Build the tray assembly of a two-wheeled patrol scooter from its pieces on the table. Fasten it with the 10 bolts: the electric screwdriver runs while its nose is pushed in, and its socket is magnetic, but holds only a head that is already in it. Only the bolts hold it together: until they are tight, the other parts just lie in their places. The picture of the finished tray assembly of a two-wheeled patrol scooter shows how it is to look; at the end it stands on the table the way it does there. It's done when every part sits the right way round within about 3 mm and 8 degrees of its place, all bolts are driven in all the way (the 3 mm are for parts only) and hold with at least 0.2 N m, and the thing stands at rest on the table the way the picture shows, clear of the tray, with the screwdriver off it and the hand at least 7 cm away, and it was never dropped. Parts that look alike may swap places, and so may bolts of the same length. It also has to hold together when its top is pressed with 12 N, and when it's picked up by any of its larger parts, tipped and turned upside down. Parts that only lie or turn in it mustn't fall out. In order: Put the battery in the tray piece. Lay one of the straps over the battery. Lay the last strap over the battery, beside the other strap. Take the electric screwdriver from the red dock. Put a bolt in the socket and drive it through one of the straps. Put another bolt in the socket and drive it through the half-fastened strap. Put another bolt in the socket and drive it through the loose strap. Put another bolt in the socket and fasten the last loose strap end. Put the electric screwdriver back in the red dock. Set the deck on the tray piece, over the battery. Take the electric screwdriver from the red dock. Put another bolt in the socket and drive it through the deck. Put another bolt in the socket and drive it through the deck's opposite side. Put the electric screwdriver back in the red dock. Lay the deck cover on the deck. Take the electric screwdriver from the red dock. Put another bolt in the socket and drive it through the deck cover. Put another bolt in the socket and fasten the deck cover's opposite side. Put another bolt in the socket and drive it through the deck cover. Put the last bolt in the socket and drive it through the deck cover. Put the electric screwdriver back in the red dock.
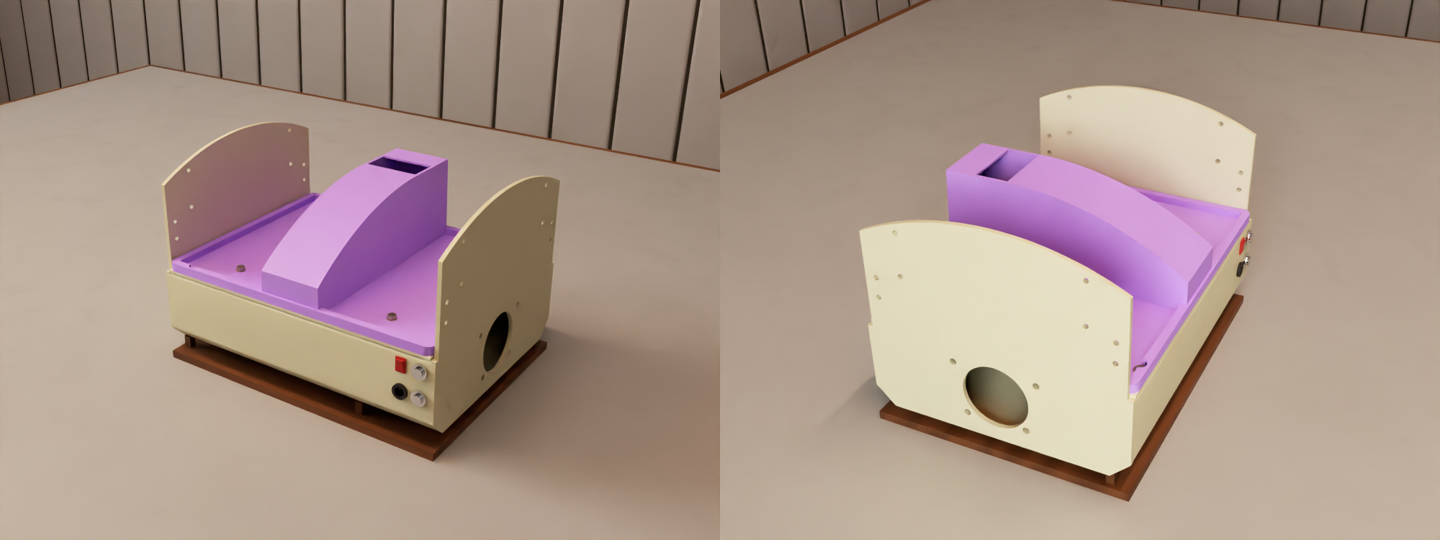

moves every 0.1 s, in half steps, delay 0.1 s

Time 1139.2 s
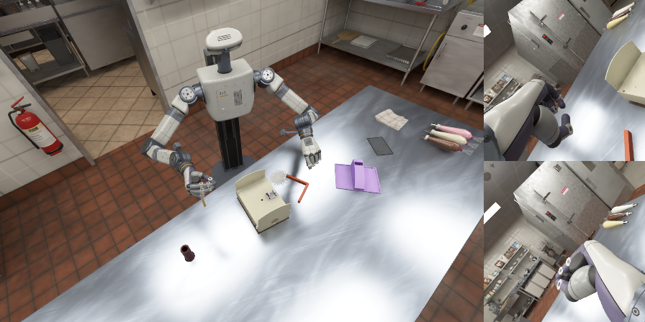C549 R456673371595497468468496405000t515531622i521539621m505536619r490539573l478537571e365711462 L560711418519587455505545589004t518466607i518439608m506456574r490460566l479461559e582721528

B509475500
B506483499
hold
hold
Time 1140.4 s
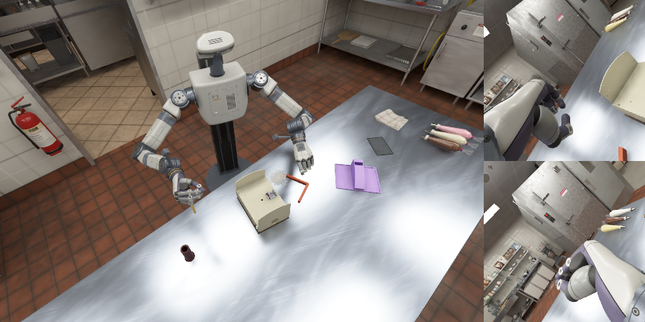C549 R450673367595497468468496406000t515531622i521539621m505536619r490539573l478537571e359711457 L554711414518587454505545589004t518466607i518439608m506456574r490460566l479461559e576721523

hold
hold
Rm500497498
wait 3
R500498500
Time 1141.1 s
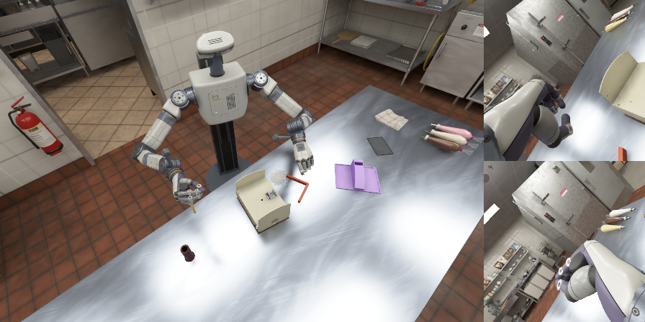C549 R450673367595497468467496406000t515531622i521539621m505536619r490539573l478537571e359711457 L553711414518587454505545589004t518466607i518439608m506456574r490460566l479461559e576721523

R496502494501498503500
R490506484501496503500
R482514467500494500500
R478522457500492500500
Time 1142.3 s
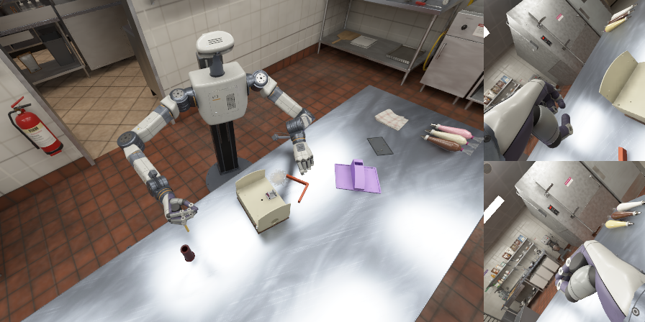C549 R443681350598497479479495402000t515531622i521538621m505536619r490539573l478537571e355684451 L553711414518587454505545589004t518466607i518439608m506456574r490460566l479461559e576721523

R479526466502494501500
R479528466501492503500
R483538470
R487540476501496503500
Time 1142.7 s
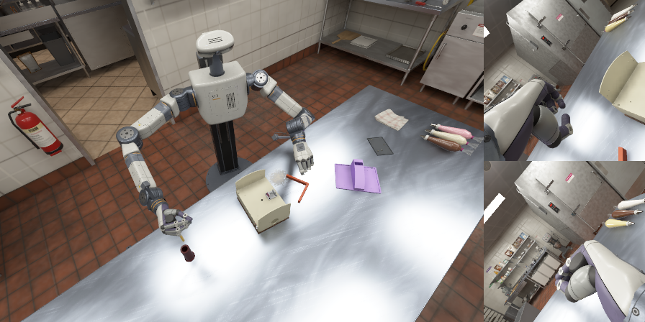C549 R438687343599497484483496401000t515531622i521538621m505536619r490539573l478537571e360677447 L553711414519587455505545589004t518466607i518439608m506456574r490460566l479461559e576721523

R494542489501496503500
R497534496
R499524502
R499514502
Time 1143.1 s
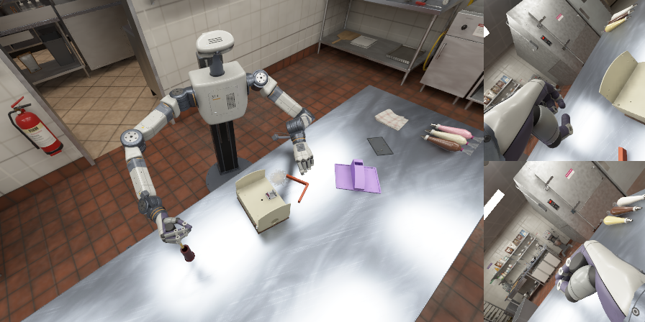C549 R437695341599498486485496401000t515531622i521538621m505536619r490539573l478537571e363679445 L553711414518587455505545589004t518466607i518439608m506456574r490460566l479461559e576721523

R501504503
Rt504516495
hold
hold
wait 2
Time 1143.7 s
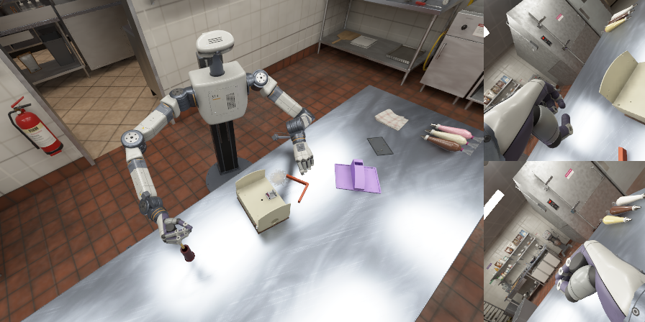C549 R437696341599498485485496401000t515531622i521538621m505536619r490539573l478537571e363681446 L553711414518587454505545589004t518466607i518439608m506456574r490460566l479461559e576721523

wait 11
R500500500
R500502500
R501504503
R501510503
R500518504
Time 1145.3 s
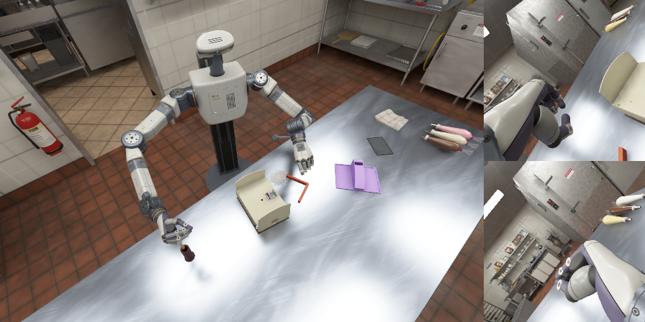C549 R437697342599498485485496401000t515531622i521538621m505536619r490539573l478537571e363681446 L553711414518587454505545589004t518466607i518439608m506456574r490460566l479461559e576721523

R501524503
R501528503
R501538503
R499544502
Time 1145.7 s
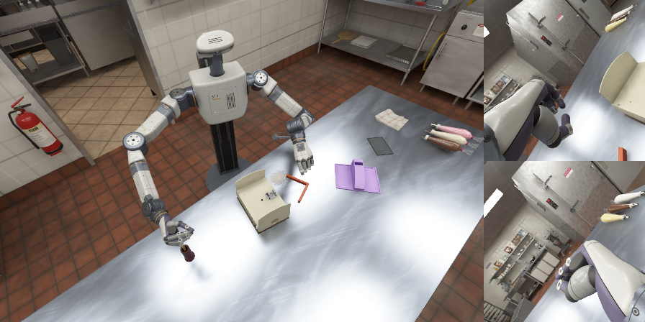C549 R437703342599498485485496401000t515531622i521538621m505536619r490539573l478537571e363684445 L553711414518587454505545589004t518466607i518439608m506456574r490460566l479461559e576721523

R498548499
R500548500e516522494
R502546501
R501540503
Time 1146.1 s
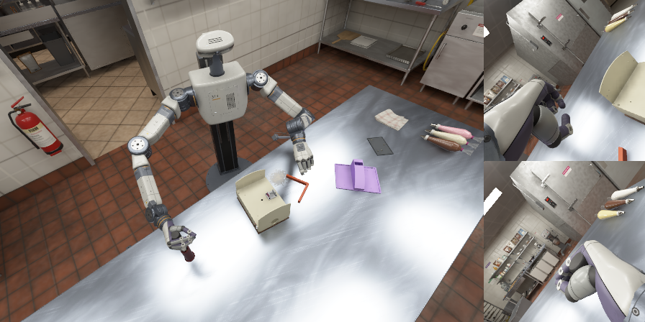C549 R437715342599498485485496401000t515531622i521538621m505536619r490539573l478537571e367691445 L553711414518587455505545589004t518466607i518439608m506456574r490460566l479461559e576721523

R503528504
R501514503
R500504500
R500500500
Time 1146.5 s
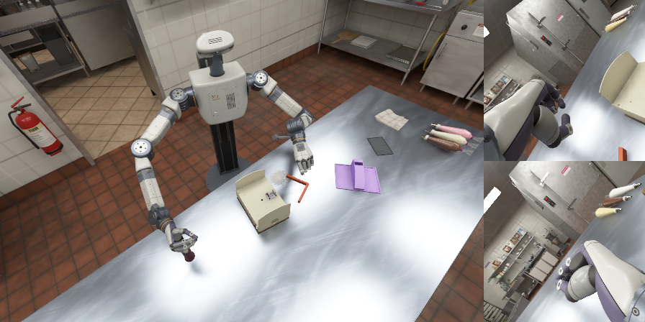C549 R437719342599497485485496401000t515531622i521538621m505536619r490539573l478537571e368693444 L553711414518587454505545589004t518466607i518439608m506456574r490460566l479461559e576721523

hold
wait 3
R500502500
R499504502
R499508502
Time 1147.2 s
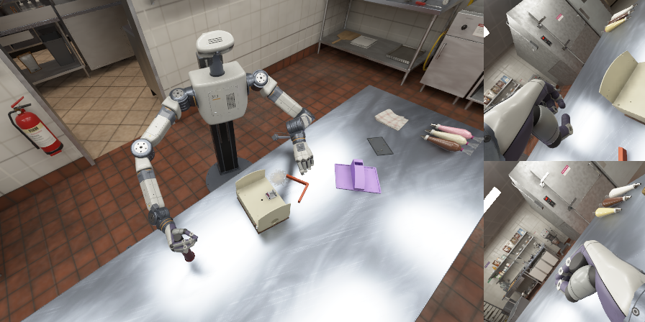C549 R437720342599498485485496401000t515531622i521538621m505536619r490539573l478537571e369693444 L553711414518587454505545589004t518466607i518439608m506456574r490460566l479461559e576721523

R500508500
R501510498
R501510498
R500510500
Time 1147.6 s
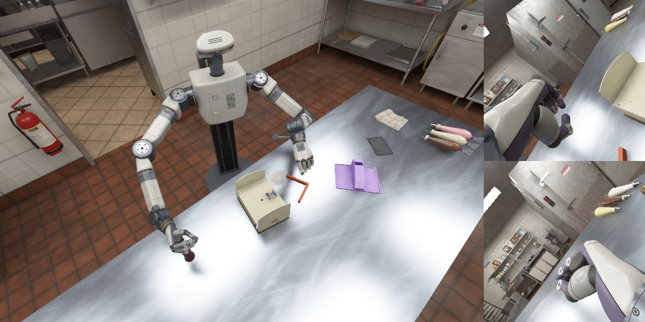C549 R437722342599497485485496401000t515531622i521538621m505536619r490539573l478537571e370695444 L553711414518587454505545589004t518466607i518439608m506456574r490460566l479461559e576721523

R499506502
R500498500t503516495
hold
hold
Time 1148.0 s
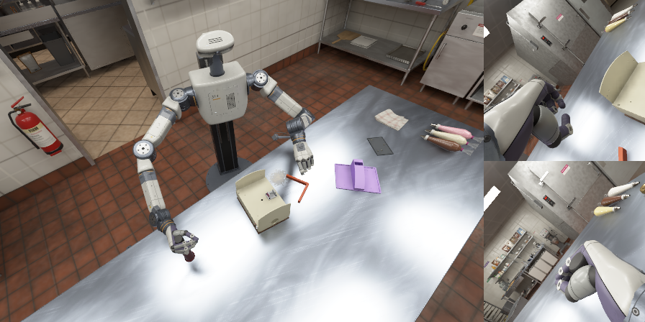C549 R437723342599498485485496401000t515531622i521538621m505536619r490539573l478537571e370695444 L553711414518587454505545589004t518466607i518439608m506456574r490460566l479461559e576721523

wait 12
R500500500500500500500t503513497i496490494r500500496l501501492
Rt503511498i498494496m500500499l501501491
Rt502500502i503514505m501512505r500500503l501502493
R502500501t500476504i505542508m502541511r499506524l501500510
Rt499464502i503557505m501557509r496534547l498520532
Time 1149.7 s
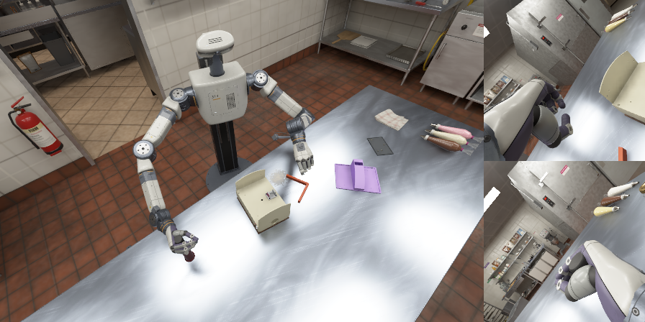C549 R437723342599497485485496401000t516531623i521541622m505538620r490538574l478537572e370695444 L553711414518587454505545589004t518466607i518439608m506456574r490460566l479461559e576721523

Rt499463498i501548499m498551502r496563543l493551535
Ri496524496r495559523l492561520
Rt500489496i496514496r502537502l496543501
Rt500496499m499508498r502514497l500520493
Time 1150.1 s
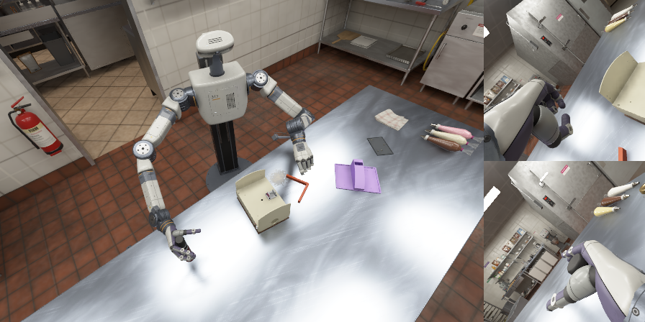C549 R437723342599498485485496401091t515491624i524596627m505598628r485593624l472583610e370695444 L553711414518587454505545589004t518466607i518439608m506456574r490460566l479461559e576721523

Rm500506498l501508496
Rt500501500
hold
hold
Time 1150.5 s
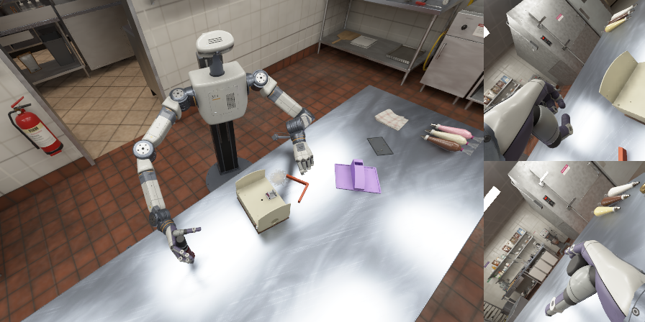C549 R437723342599498485485496401096t515487623i521606624m504606625r487607621l471604602e370695444 L553711414518587454505545589004t518466607i518439608m506456574r490460566l479461559e576721523

hold
R500500500
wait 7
Lt500504505i499495507m500500505r500501501
Lt500517515i498480516m499496523r499501515l501502506
Lt500531517i498465516m498472544r498488541l501498529
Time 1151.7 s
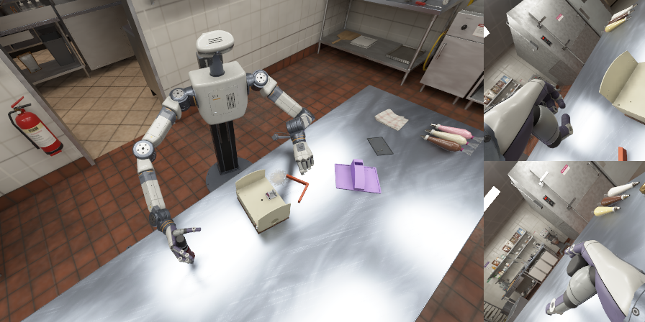C549 R437723342599498485485496401096t515488623i521606624m504606625r487607621l472604602e370695444 L553711414518587454505546589005t518467608i518438610m506456575r490460566l479461559e576721523

Lt498537511i502466508m498449544r496452553l497472547
Lt499528503i502479501m499443527r498439539l491443539
Lt498515499i504490499m500467509r499447514l492439514
Lt499506498i503495499m500483499r501477500l496461495
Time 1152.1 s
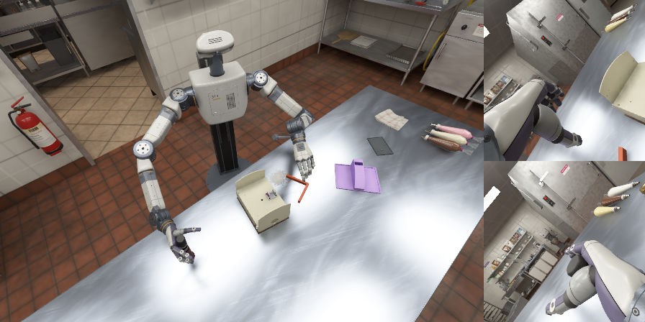C549 R437723342599498485485496401096t515488623i521606624m504606625r487607621l472604602e370695444 L553711414518587454505545589086t516506625i518399625m504411626r487421622l475436608e576721523

Lt499503499r500489498l500485493
Ll501494497
Lm500498500
hold
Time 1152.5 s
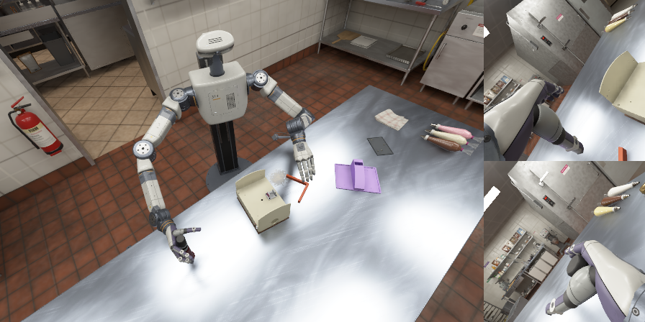C549 R437723342599498485485496401096t515488623i521606624m504606625r487607621l472604602e370695444 L553711414518587454505546589096t515512623i521394624m504394625r487394622l472400604e576721523

hold
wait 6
R497500501 L507502503502496501500
R490498502498500499500 L516504508501492503500r500501500
R483498503 L532508513502486505500t500495502i500503501m500502500
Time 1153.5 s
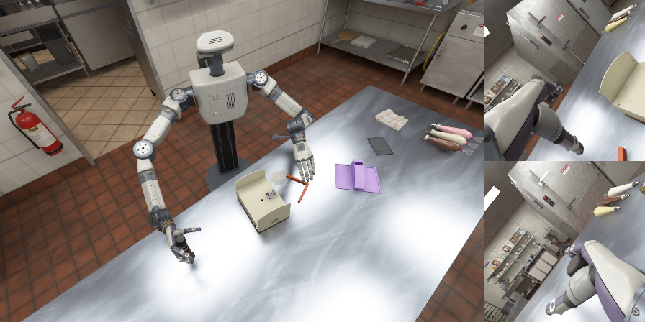C549 R437723342599498485485496401096t515488623i521606624m504606625r487607621l472604602e370695444 L554711414519587455504545589096t515512623i521394624m504393625r487393622l472397603e576721523

R474498503 L545512517504480506500t500490503i500505502m500503501r500502500l500501500
R462496506 L560516522506474510500t500483504i500509503m500506501
R449494509 L574516526507468512500t499500500i500501500m500503500r500503500l500501501
R438492510 L582516528507462514500t500501500m500499500
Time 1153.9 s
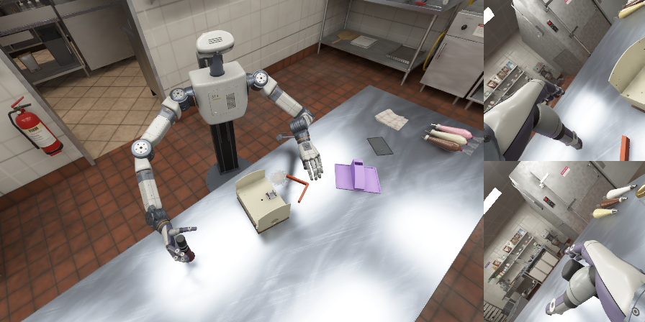C549 R431722343599497485485495401096t515488623i521606624m504606625r487607621l472604602e367694446 L564714418520589460489543590090t515503626i521400626m504396626r487395622l473400604e577722527

R430490512 L586516529507460514500t500498500i499500500m500500499r500503500l499499500
R435484511497502507500 L586516529509460513500t500487502i500506502m500502500
R442474510493502514500 L589518531509460513500t500482501i500510502m500505500r500503500l500502501
R461460513490504522500 L589520531509460513500t501478500i500512502m500506500
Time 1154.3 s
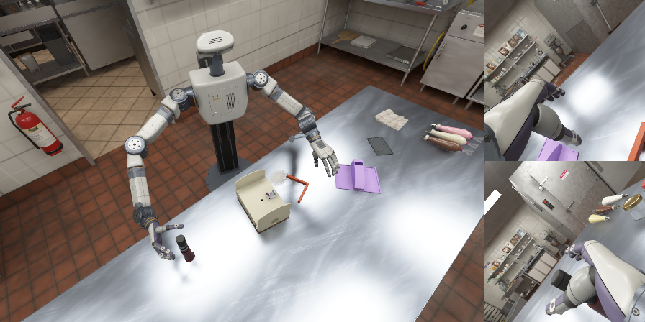C549 R417720345599499484484494401096t515488623i521606624m504606625r487607621l472604602e359691450 L582718424520594471459535584084t515499626i521401626m504398626r487399622l472400604e579722530

R477450516486506529500 L593522533509460513500t501483499i500509501m500505500r500503500l500501501
R494444517482504538500 L593522533509460513500t501489498i500506500m500505500e509488504
R507442519481504544500 L588520533507460514500t500498499i500504499m500506500
R518450524480502548500 L589518531507460514500t500505500i500500499m500504500
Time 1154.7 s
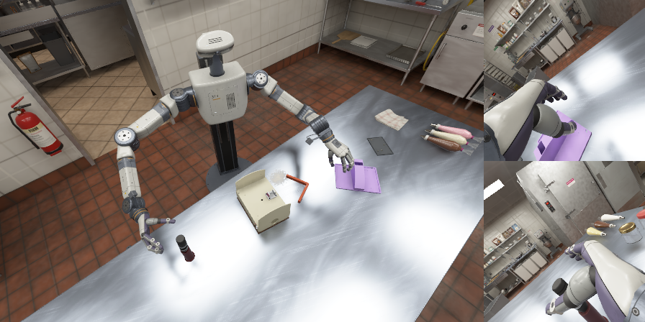C549 R411711348596518480484481403096t515488623i521606624m504606625r487607621l472604602e349683456 L602722432517597483432524570052t516477626i521414628m504405626r487402621l472402606e580720531

R527460528477500549500 L593516528509460513500t499511500i500499499m500505500r500506500l500505502
R534474536477498549500 L593518528509462513500t499522499i500491498m500498500r500503500l500502501
R541484544478496547500 L592522530507462512500t499512498i500499498m500505499r500510500l500508503
R546490548476494546500 L582526532508464511500t500512499i500494499m500498500r500501500l500501500
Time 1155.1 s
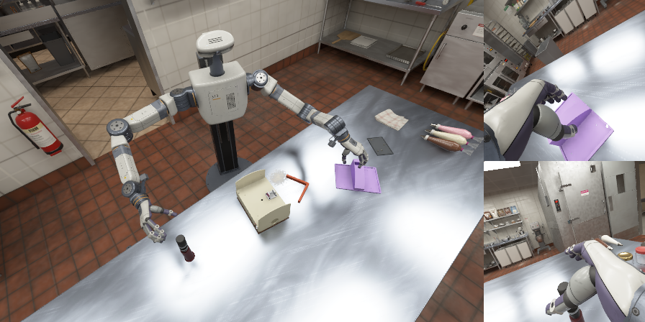C549 R417703356582551473496459409096t515488623i521606624m504606625r487607621l472604602e342673462 L624727440508599494411510544066t515491625i521411626m504409626r487406621l472405607e581716527

R549494552476494546500 L568528530506468510500i500497500
R548500549478494547500 L552532522506474507500l500498499
R546504544478492547500 L539538512504482506500l500499500
R544514538478490547500 L524546505503490504500l500499500
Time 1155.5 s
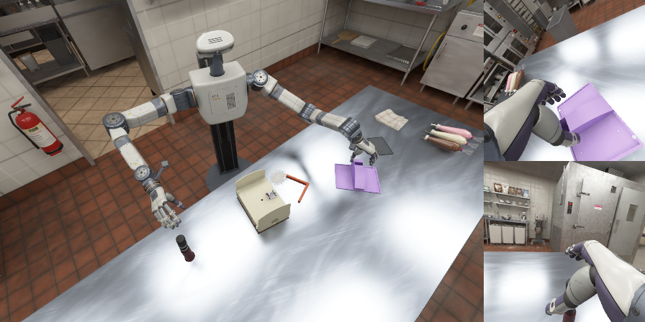C549 R426702365564569466514446417096t515488623i521606624m504606625r487607621l472604602e341668464 L637733445502600499403502525075t515498625i521408626m504408626r487407622l472407607e582713525

R539524534479492545500 L513550501502496501500
R531528528480494537500 L502544501501498498500
R524528520484494530500 L497534501
R514524513489494524500e506506492 L497524501
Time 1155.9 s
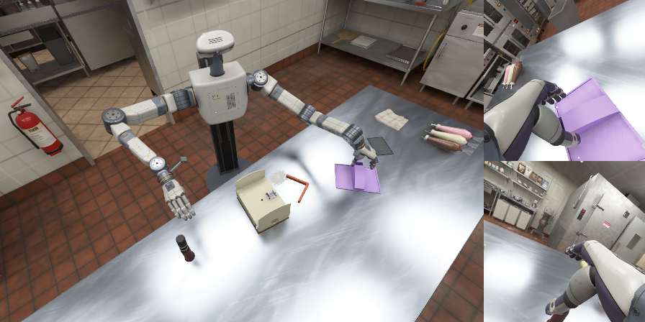C549 R433707372541580457537442427096t515488623i521606624m504606625r487607621l472604602e343662462 L640743446500600500402500520076t515499625i521407626m504408626r487407622l472406607e580715524

R509518509493496514500 L500516500
R505510504497498507500 L500508500
hold
hold
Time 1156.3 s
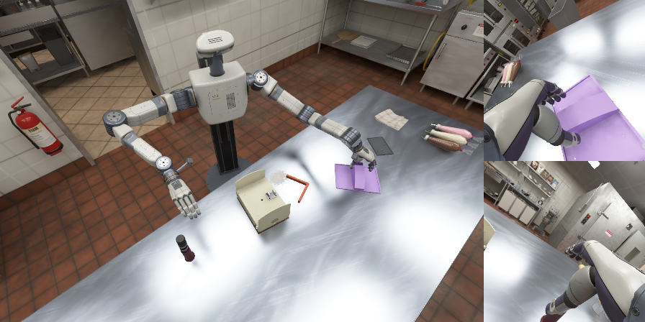C549 R435711374532582453546443432096t515488623i521606624m504606625r487607621l472604602e344663461 L640747446500600500402500520076t515499625i521407626m504408626r487407622l472406607e579717524

hold
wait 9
L500504500
L500510500
L501520498499500502500
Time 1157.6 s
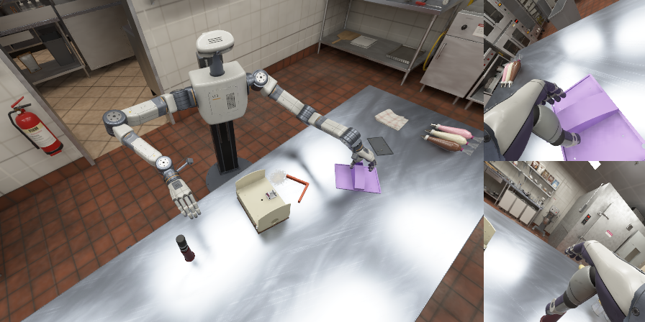C549 R435711374532582453546443432096t515488623i521606624m504606625r487607621l472604602e345663461 L640747446500600500402500520076t515499625i521407626m504408626r487407622l472406607e579717524

L501526498e500504504
L500530500
L500530500
L499526497
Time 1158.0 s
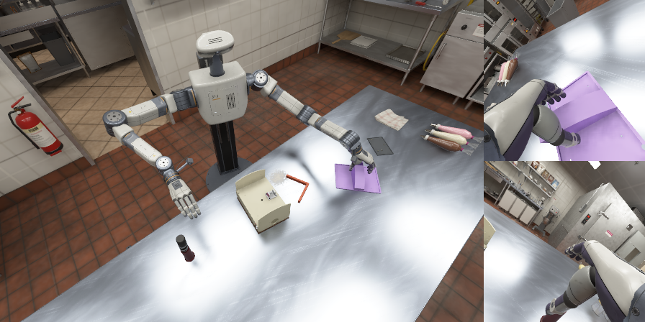C549 R435711374532582453546443432096t515488623i521606624m504606625r487607621l472604602e345663461 L640752446500600500402500520076t515499625i521407626m504408626r487407622l472406607e579718525

L499520497
L501514498
L502508501
hold
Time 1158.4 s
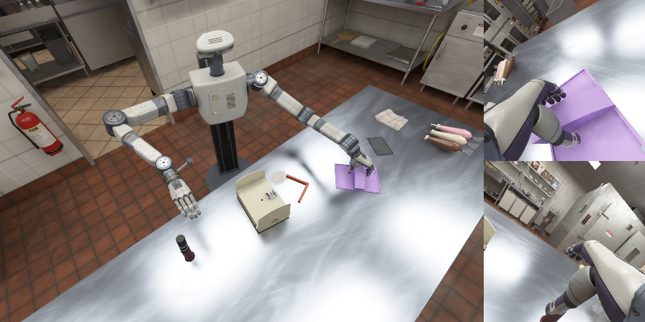C549 R435711374532582453546443432096t515488623i521606624m504606625r487607621l472604602e345663461 L640756446500600500402500520076t515499625i521407626m504408626r487407622l472406607e578719525

hold
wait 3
Lt500497500i500502500m500503500r500504500l500505502
Lt500489500i500510500m500512500r500512500l500517502
Lr500512500
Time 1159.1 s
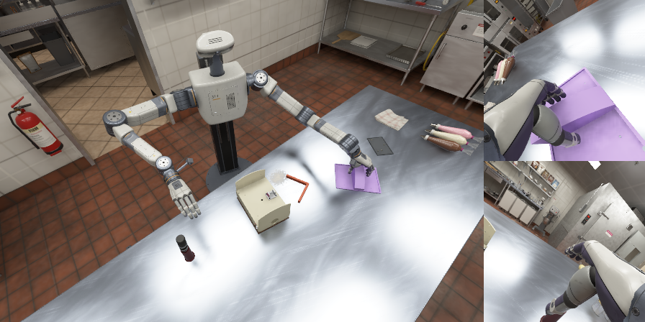C549 R435711374532582453546443432096t515488623i521606624m504606625r487607621l472604602e345663461 L640757446500600500402500520075t515498625i521408626m504408626r487408621l472406608e578719525

Lt500490500i500510500m500512500r500512500l500511500
Lt500491500i500510500m500513500r500512500l500503499
Lt500490500i500511500m500508500r500510500l500504500
Lt500490500i500507500m500503500r500505500l500505500
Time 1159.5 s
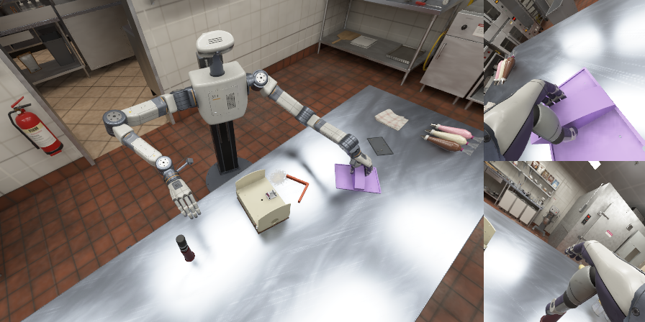C549 R435711374532582453546443432096t515488623i521606624m504606625r487607621l472604602e345663461 L640757446500600500402500520049t515486625i521420626m504424626r487423622l472423609e578719525

Lt500503499i500506499m500499499r500499500
Lt501488497i500508498m500506498r500502499l500505500
Lt502472492i500517496m500510497r500504499l501502500
Lt504456484i499522493m500514496r500506499l501503500
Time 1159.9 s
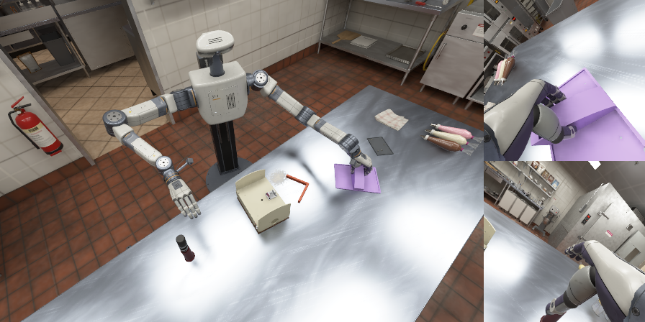C549 R435711374532582453546443432096t515488623i521606624m504606625r487607621l472604602e345663461 L640757446500600500402500520041t515484624i521428625m504427625r487427622l472428609e578719525

Lt504456483i499522493
Lt504457484i499523493m501514496r501505499
Lt502460486i500523494r501505499l500502500
Lt501464488i500521494m501513496
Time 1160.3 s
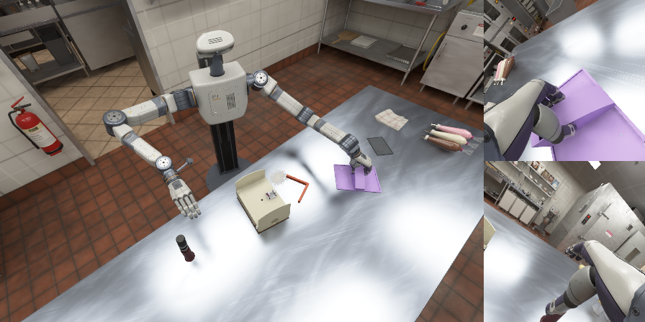C549 R435711374532582453546443432096t515488623i521606624m504606625r487607621l472604602e345663461 L640757446500600500402500520037t517481624i520428625m503429625r487429621l473430609e578719525

Lt500469491i500518496m500511497r500504499
Lt499476494i500514497m500509498r500502500
Lt498479495i500512497m500508498
Lt498481496i500511498
Lt498482497i500510498m501507498
Lt498481496
Lt498478495i500511497m501507498r500503499l500501500
Lt498476494i500512497m500508497
Lt499474494i500514497l500502500
Lt499472493m500509498
Li500514497
hold
Lt499474493m501509497
Lt498475494i500513497
Lt498476494m501508497
Lt501476494i499514497m500509498l500502500
hold
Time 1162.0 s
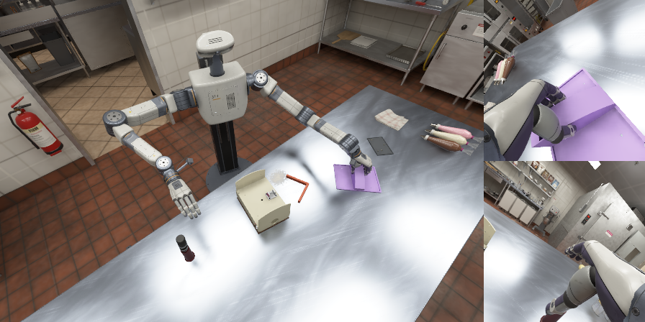C549 R435711374532582453546443432096t515488623i521606624m504606625r487607621l472604602e345663461 L640757446500600500402500520037t515482624i521429625m504430626r487429621l472432610e578719525

Lt502477495i499513497
L500498500t501478495i500512497m500508498l501503499
L500496500t501479496r501502500
L502488501t500481496i500510498m501507498l501502500
L501478503t500482497r500501500l500501500
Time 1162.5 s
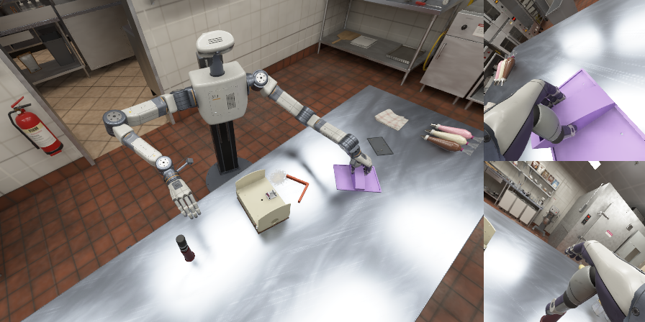C549 R435711374532582453546443432096t515488623i521606624m504606625r487607621l472604602e345663461 L640756446500600500402500520037t516482624i521430626m504431626r488430621l472433609e578719525

L499466502i500509498m500506498
L496460500498500499500t499482497m500506498
L484454497498504499500
L470454493498506499500t499483497
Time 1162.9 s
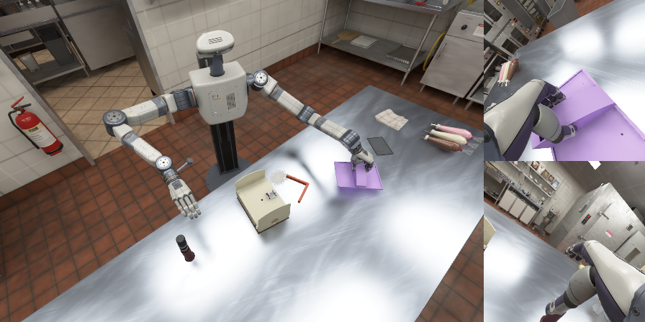C549 R435711374532582453546443432096t515488623i521606624m504606625r487607621l472604602e345663461 L639749446500600499402500520037t516483625i521430626m504431626r487430621l472433609e579718525

L450456485496510500500
L432460479493512501500
L418462477491516500500
L408466474491518500500e494514508
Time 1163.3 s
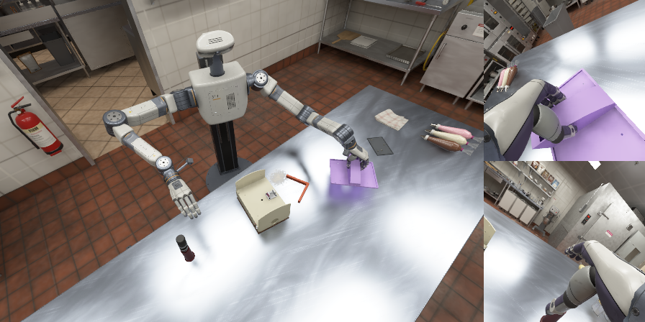C549 R435711374532582453546443432096t515488623i521606624m504606625r487607621l472604602e345663461 L627740442500600495404502528037t516483625i521430626m504431626r487430621l472433609e579719527

L405468475491518500500
L410468475493518501500
L409470473493518501500
L408472470494520499500t498483497
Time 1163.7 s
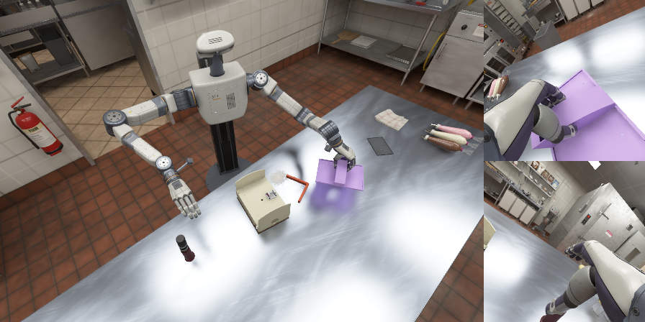C549 R435711374532582453546443432096t515488623i521606624m504606625r487607621l472604602e345663461 L607733437500599489409504541037t516483625i521430626m504431626r487430621l472433609e577722527

L410470471494520499500
L411466474494520499500
L410466475494520499500e487500476
L408470474495520497500l501500500
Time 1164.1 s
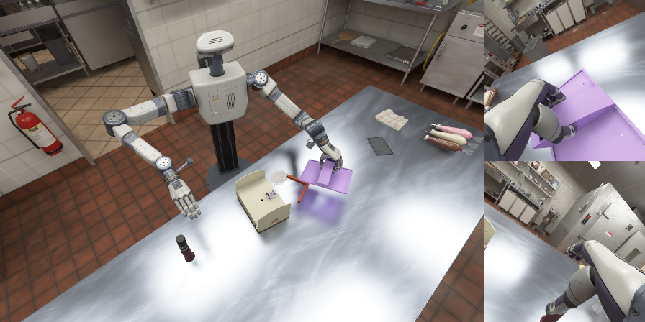C549 R435711374532582453546443432096t515488623i521606624m504606625r487607621l472604602e345663461 L587726430499599484416508554037t516483625i521430626m504431626r487430621l472433609e574724523

L408470474495520497500
L408468474496520498500
L409468473497518496500i500508498
L412470472497518496500
